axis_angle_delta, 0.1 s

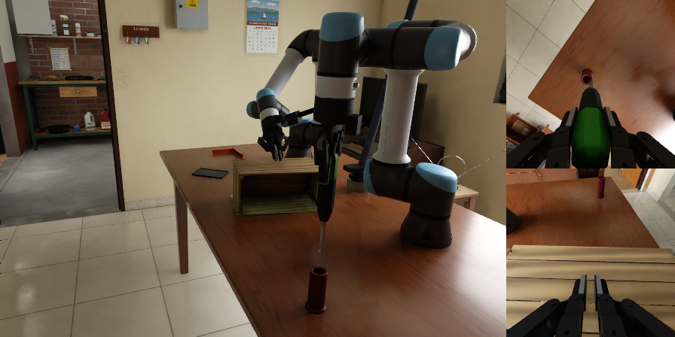R 403 27 197, 13 75 -65, 98 -17 0, 10. L 555 575 326, 1 -1 -100, -77 -64 0, 34. Camera 963 1176 561, -36 -88 -31, -93 37 2

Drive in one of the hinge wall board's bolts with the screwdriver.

right position: 0.0 0.0 0.0
left position: -1.6 -3.0 2.9; rotation: -0.03 0.03 -1.00 0.6; gripper: 2.5
